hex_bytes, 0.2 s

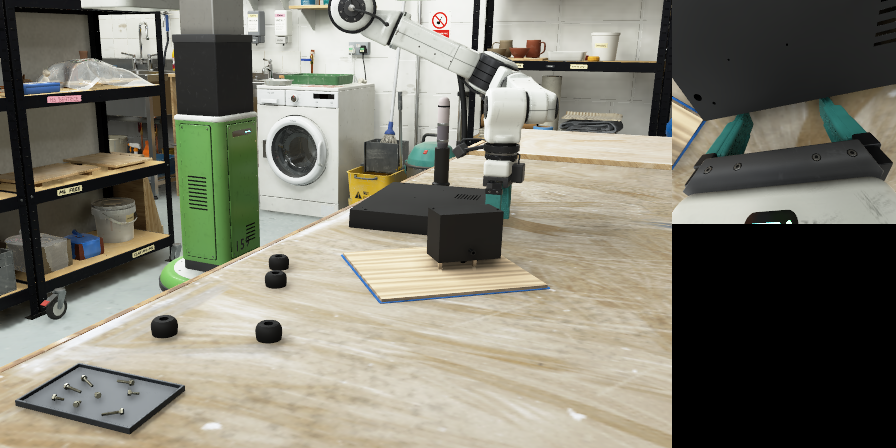R 329 350 1368, 0 100 -1, 40 0 92, 94. Base. Camera 375, 0 26 97, 100 0 0

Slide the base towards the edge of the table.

9647668028027F891D000800800800
